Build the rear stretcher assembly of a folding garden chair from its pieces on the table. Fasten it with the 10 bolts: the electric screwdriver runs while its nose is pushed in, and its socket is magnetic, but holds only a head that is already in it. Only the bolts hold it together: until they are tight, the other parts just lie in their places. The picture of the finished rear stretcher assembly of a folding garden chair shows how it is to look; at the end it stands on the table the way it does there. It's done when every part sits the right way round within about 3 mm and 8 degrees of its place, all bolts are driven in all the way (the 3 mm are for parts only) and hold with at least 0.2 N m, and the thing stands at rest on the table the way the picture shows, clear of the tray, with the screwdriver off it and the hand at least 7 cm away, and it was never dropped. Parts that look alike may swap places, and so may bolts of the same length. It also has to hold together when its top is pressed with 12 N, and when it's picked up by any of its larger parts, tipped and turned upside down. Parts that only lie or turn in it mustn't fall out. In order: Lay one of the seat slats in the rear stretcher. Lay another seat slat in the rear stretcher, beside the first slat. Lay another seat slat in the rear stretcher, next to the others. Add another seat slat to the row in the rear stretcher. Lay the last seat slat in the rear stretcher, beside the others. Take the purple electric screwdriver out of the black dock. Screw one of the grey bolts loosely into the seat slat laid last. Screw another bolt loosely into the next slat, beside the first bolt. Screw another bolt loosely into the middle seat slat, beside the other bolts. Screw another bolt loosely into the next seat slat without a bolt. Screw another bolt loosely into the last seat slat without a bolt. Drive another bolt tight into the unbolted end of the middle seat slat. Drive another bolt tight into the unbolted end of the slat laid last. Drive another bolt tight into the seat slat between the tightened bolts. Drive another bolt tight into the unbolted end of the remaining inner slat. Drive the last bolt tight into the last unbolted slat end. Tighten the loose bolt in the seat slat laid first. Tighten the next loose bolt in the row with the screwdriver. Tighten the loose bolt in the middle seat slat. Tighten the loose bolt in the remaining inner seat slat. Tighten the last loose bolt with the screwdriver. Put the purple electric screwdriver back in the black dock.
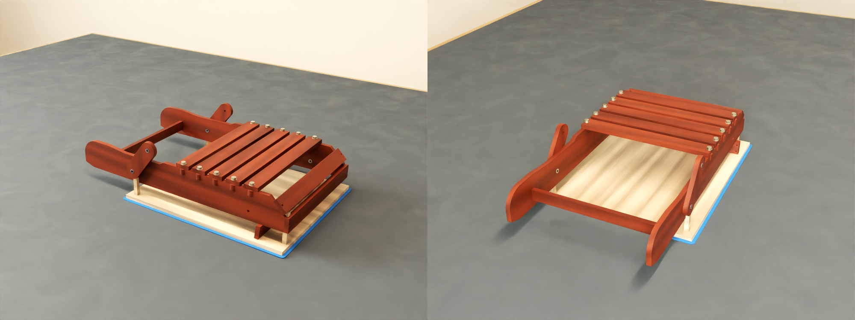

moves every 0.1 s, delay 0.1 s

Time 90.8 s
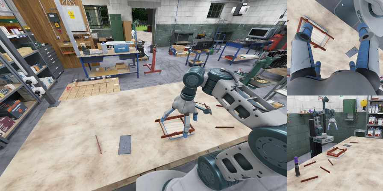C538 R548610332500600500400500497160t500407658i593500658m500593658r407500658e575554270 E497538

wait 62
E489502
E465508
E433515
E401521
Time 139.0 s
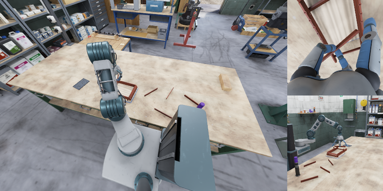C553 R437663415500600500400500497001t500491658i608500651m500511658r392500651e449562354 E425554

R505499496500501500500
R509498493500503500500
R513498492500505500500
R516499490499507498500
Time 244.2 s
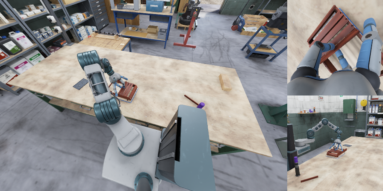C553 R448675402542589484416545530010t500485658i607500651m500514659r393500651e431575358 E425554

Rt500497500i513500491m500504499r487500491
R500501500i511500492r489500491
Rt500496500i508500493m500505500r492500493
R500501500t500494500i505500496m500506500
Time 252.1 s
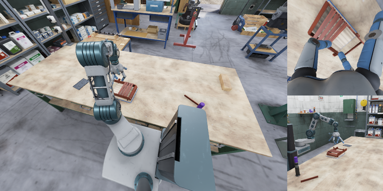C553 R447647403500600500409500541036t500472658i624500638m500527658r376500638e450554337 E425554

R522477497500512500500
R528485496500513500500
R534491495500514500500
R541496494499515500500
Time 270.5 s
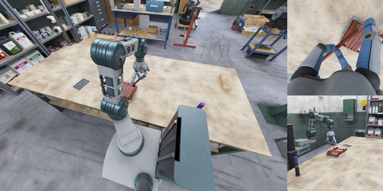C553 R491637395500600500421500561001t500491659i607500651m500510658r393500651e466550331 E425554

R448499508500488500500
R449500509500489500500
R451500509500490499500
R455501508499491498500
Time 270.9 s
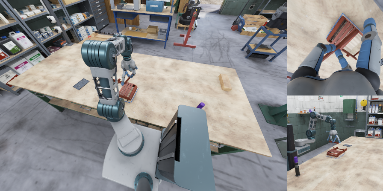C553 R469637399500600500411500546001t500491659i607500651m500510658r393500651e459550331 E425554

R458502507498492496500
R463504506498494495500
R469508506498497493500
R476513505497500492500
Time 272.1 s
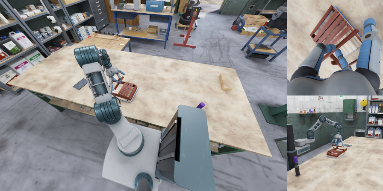C553 R442661404531594488412534533001t500491659i607500651m500510658r393500651e435566352 E425554

R499522500499500496500
R500517499500500498500
R499512499500500499500
R500507500
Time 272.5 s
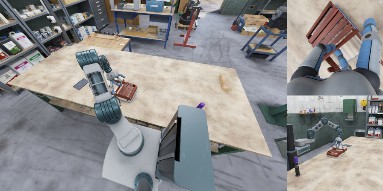C553 R442671404538592486414540532001t500491659i607500651m500510658r393500651e430573357 E425554

R500503501
hold
hold
hold
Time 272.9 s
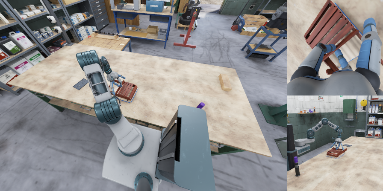C553 R442673404538591486414541532001t500491659i607500651m500510658r393500651e430574358 E425554

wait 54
R501502500499500498500
R502503499498500496500
R501504499
R501503499
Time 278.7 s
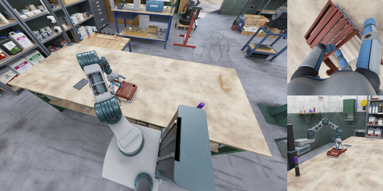C553 R442674404541590485415543531001t500491659i607500651m500510658r393500651e429576359 E425554

hold
hold
R500502500
hold
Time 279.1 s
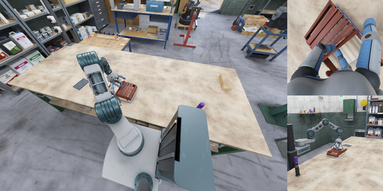C553 R443674404541590484416544531000t500491659i607500651m500510658r393500651e429577359 E425554

hold
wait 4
Rm500492496
Rt500502499m500496498
Rt500499500m500501500
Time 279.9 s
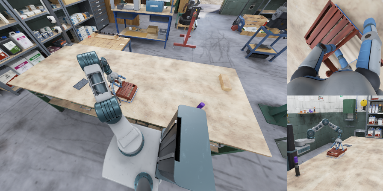C553 R442674404541590484416544531000t500491659i607500651m500510658r393500651e429577359 E425554

Rt500497500m500503500
Rt500496500m500505500
Rt500495499i506500496m500505499r494500496
Rt500497499i511500492m500502499r489500492
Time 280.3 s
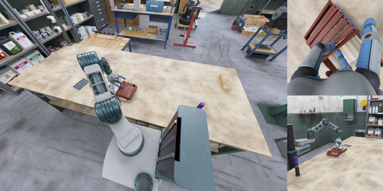C553 R443675404541590484416544531006t500488659i607500651m500513658r393500651e429577359 E425554

R500500500t500499499i513500490r488500491
Rt500498500i511500491m500502500r490500492
Rt500496500i507500494m500503500r493500495
R500501499t500498500i505500496m500502500
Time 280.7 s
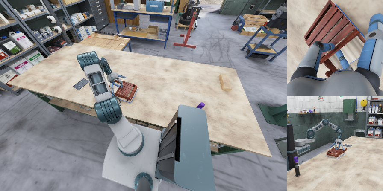C553 R443675404541590484416544531011t500485658i619500642m500515657r382500642e429577359 E425554

R500502499t500493500m500507500r497500497
R500502500t500498500m500502500
Rt500491500m500509500
R500501500m500507500
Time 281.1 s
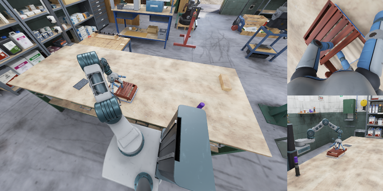C553 R443675404541590484416544531022t500479658i624500638m500520657r377500639e429577359 E425554

hold
R500501499
R500500500
R499498501
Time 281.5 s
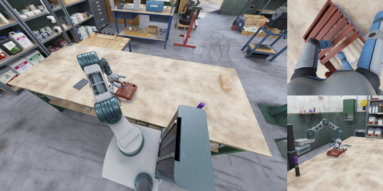C553 R443676404541590484416544531035t500473658i624500638m500527658r376500638e429577359 E425554

R498496501
R497495501
R498496501
R499498500
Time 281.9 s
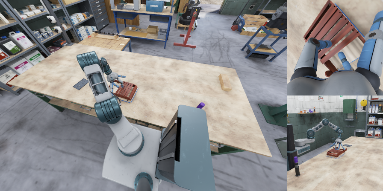C553 R442674404541590484416544531036t500473658i624500638m500527658r376500638e428577359 E425554

hold
hold
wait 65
R500499500
R500497500501500502500
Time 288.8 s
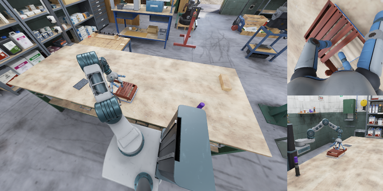C553 R442674404541590484416544531036t500473658i624500638m500527658r376500638e428577359 E425554

R500495500502500504500
R500492500502500507500
R500489501503500509500e512484487
R499486501504500511500
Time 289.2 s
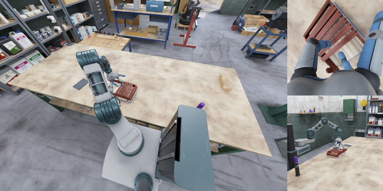C553 R441671405535593487413537532036t500473658i624500638m500527658r376500638e431573357 E425554

R498485499504500512500
R501485499504500511500
R502486500503500511500
R501486500503500512500
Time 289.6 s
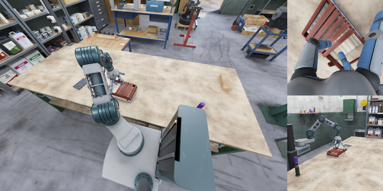C553 R441665405519598493408521534036t500473658i624500638m500527658r376500638e437565350 E425554

R502486500504500512500
R502489500504500512500
R501493500503500510500
R501497500
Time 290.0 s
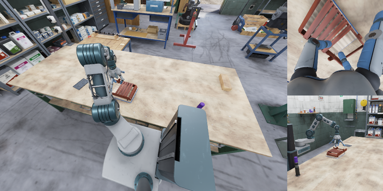C553 R441660405503600499406503534036t500473658i624500638m500527658r376500638e445559344 E425554

hold
hold
hold
hold
hold
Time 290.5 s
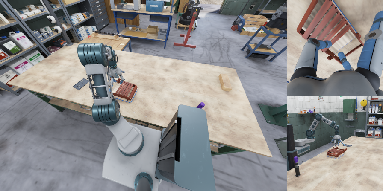C553 R441660405500600500406500534036t500473658i624500638m500527658r376500638e447558343 E425554

hold
Rt500497501i499500501m500503501r501500501
Rt500483505i492500507m500517505r507500506
Rt500460505i482500513m500541506r518500513
Rt500445501i474500517m500556501r526500517
Rt500454496i476500514m500551496r524500514
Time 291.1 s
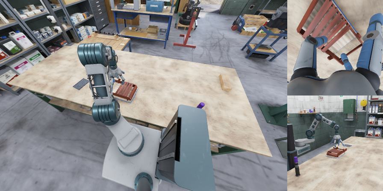C553 R441660405500600500406500534086t500446664i614500647m500551664r386500646e447558343 E425554

Rt500470493m500533493
Rm500516495
Rt500495498
hold
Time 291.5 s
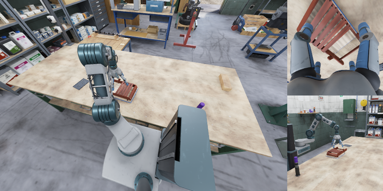C553 R441660405500600500406500534160t500407657i595500657m500592658r405500657e447558343 E425554

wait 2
Rt500501500i498500500m500499500r502500500
R502499499t500512500i487500500m500488500r513500500
R506499497t500512500i488500500r512500500
R511498495500501500500t500511500i489500500m500489500r511500500
R516497493500502500500t500511499i490500499m500490499r510500499
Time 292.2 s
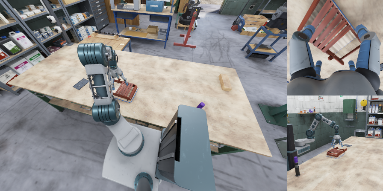C553 R442660404500600500406500534149t500416658i585500658m500585658r415500658e447557343 E425554

R520495491500504500500t500512500i489500500m500489500r511500500
R525494489500507500500t500512500i489500500m500489500r511500500
R531493486500510500500t500513500i489500500m500489500r512500500
R537492485500512500500t500512500i489500500m500489500r511500500
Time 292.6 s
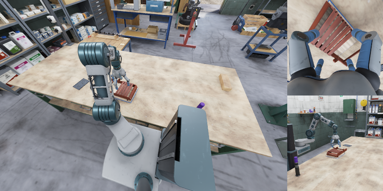C553 R450658400500600500408500540124t500430657i573500658m500573658r427500658e451555339 E425554

R541490483499514500500t500512500i489500500m500489500r511500500
R544490482499515500500t500512500i489500500m500489500r511500500
R545490481499516500500t500512500i489500500m500489500r511500500
R545490481499516500500t500505500i488500500m500488500r512500500
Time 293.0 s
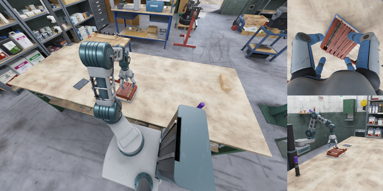C553 R467654393500600500418499558097t500445658i561500658m500560658r440500658e457551332 E425554

R545491481500517500500i499500500m500499500r501500500
R546491482500518499500t500510498i486500498m500486498r514500498
R546491481499519499500t500521495i473500493m500473493r527500493
R546489481499520500500t500526492i463500488m500463488r537500488
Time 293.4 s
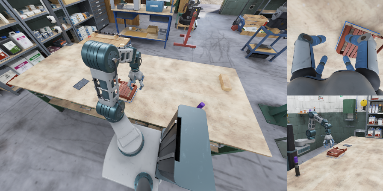C553 R487650385500600501436499577081t500452657i552500658m500552658r448500658e462549327 E425554

R546488481499521500500t500493502i504500501m500504501r495500501
R546488480500521500500
R546489480500521500500
R547490479499521500500
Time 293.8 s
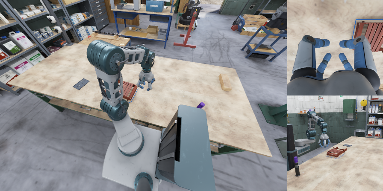C553 R506645376499600500462499592058t500459656i537500655m500537655r463500655e467548324 E425554

R547490480499521500500t500498500
R546490480499521500500
R546491481500521499500i501500500m500501500
R546492481500521499500
